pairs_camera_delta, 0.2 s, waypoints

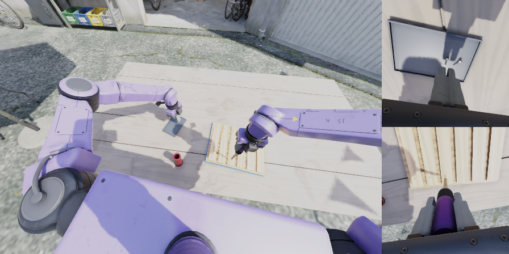R 215 89 540, 0 51 86, 99 13 -8, 30. L -82 -48 800, 14 55 82, 46 -77 44, 3. Base. Camera 1470, 0 -51 -86

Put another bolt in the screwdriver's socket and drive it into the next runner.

R: position x=+0 y=+3 z=+10 grip=-9 | L: position x=+0 y=+11 z=+15 rotation rx=-0.5 ry=+0.8 rz=+1.3 grip=+4 | base forward=+0 left=+0 turn_left=+0.0
